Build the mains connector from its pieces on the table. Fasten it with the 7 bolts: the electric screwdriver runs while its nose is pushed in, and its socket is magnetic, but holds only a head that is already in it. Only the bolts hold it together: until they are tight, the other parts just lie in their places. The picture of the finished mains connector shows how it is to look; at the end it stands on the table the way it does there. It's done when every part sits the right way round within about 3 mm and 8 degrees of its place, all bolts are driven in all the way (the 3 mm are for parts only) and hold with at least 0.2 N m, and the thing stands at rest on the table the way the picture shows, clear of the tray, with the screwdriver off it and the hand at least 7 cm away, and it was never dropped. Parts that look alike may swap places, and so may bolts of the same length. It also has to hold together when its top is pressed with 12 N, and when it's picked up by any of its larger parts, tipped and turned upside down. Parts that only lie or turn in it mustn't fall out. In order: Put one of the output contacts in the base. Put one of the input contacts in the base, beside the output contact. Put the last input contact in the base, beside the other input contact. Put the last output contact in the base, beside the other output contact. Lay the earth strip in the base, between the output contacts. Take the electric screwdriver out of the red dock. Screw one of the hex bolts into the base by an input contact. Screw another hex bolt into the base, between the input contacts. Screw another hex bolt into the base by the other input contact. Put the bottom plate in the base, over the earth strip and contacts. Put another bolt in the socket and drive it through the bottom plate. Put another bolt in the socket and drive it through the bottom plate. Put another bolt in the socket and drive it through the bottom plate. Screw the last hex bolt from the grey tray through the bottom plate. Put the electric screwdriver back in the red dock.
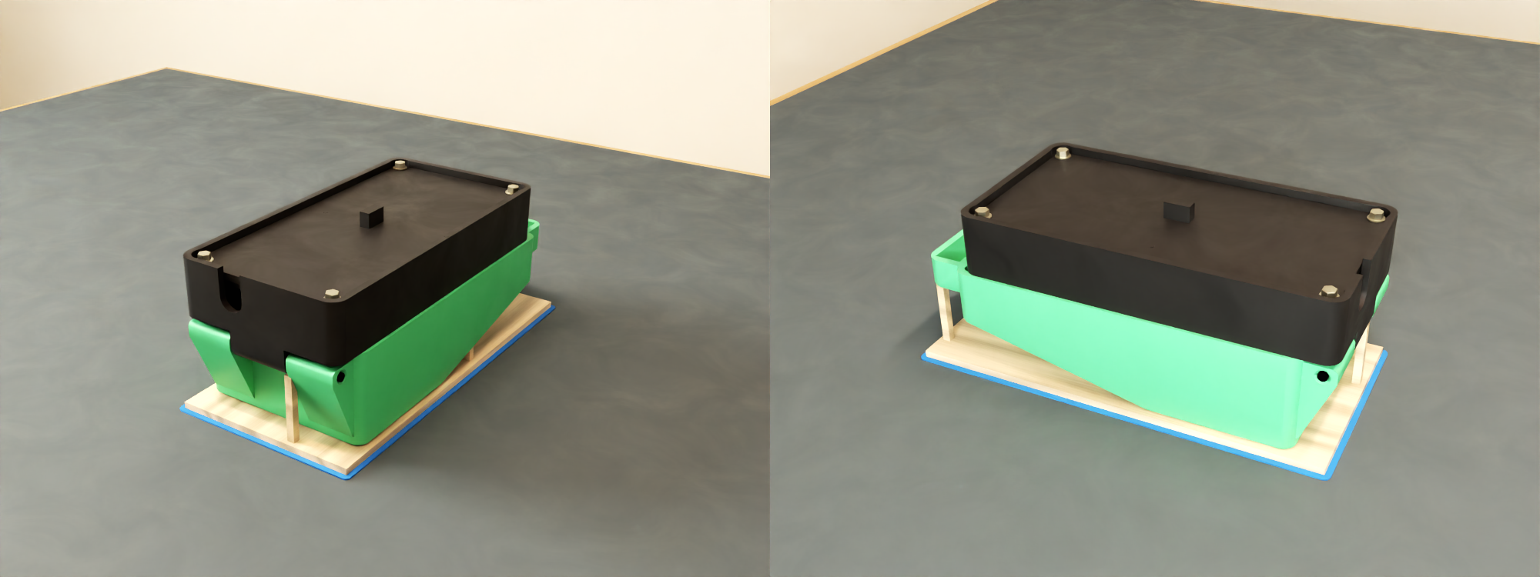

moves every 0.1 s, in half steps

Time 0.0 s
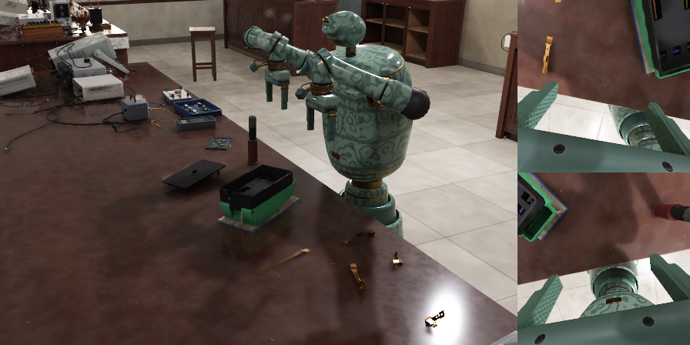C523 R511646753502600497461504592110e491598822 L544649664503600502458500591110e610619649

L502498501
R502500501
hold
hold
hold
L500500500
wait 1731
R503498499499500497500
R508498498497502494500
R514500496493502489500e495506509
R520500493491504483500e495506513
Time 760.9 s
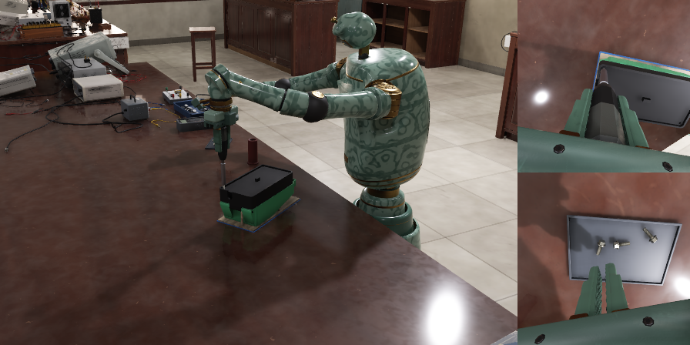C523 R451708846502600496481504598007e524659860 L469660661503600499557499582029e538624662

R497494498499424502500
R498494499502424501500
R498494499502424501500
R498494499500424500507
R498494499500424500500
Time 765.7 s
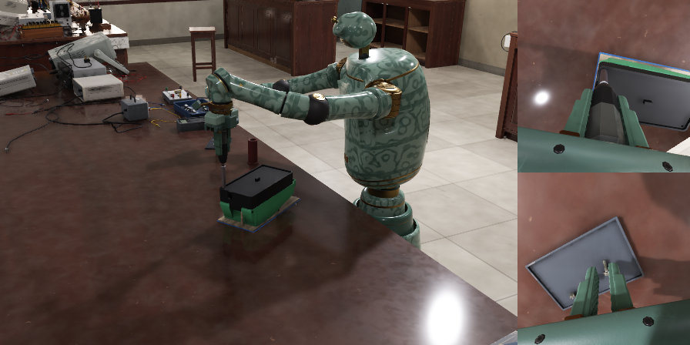C523 R452709843501600504458504409014e522659854 L469663662502600499558500582029e539626661

hold
L501508498
L501510498
hold
hold
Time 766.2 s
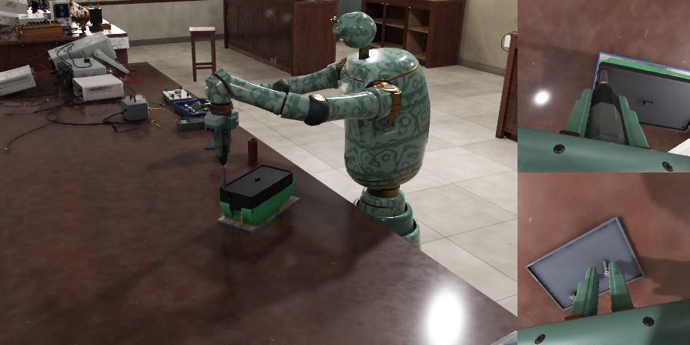C523 R452710843501600504458504409014e522660854 L469663662502600499558499582029e539627661

L501510498
hold
hold
hold
L503510499
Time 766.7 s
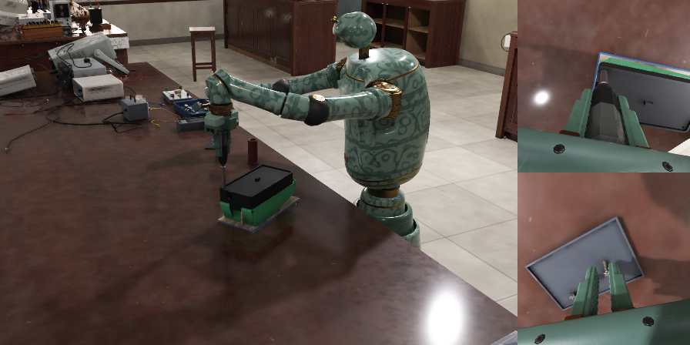C523 R452710843501600504458504409014e522660854 L469664662503600499558499582029e539627661

hold
L501510498
hold
L500510500
hold
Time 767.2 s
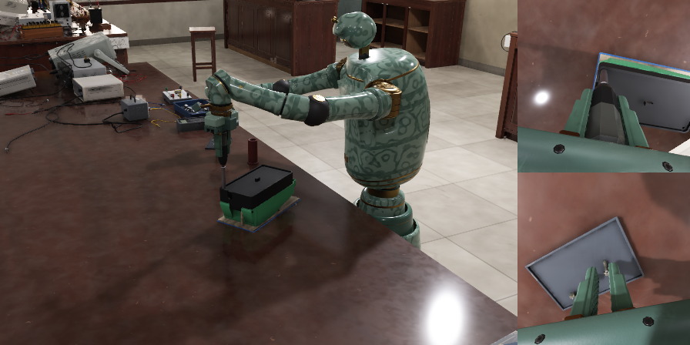C523 R452709843501600504458504409014e522660854 L469664662503600499558500582029e539627661

L501510498
hold
hold
hold
hold
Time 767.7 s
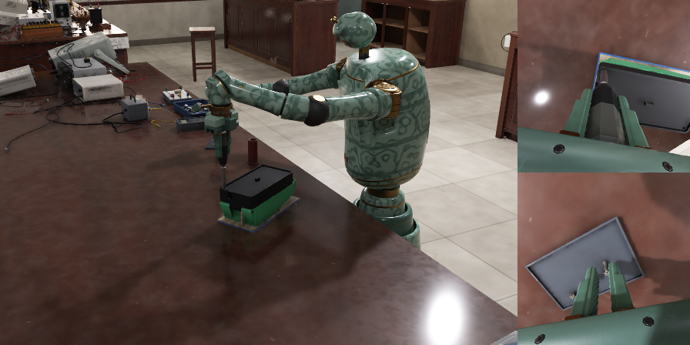C523 R452709843501600504458504409014e522660854 L469664662503600499558499582029e539627661

hold
R500504500 L503510499
R501508498
R499514497 L501510498
R498522499
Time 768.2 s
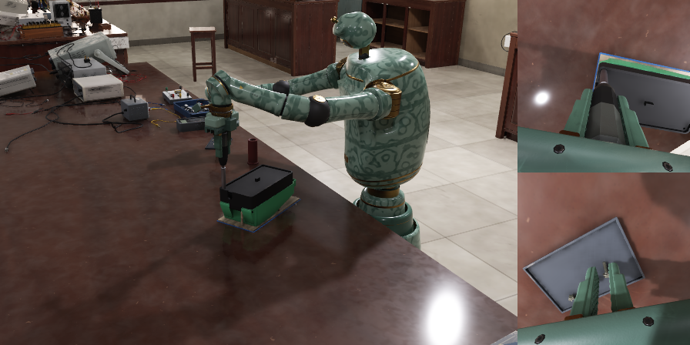C523 R452711843501600504458504409014e522660854 L469665662502600499558500582029e539627660

R500526500 L500510500
R501524498
R501518498499502502500 L501510498
R500512500
R500506500500500500500 L503510499
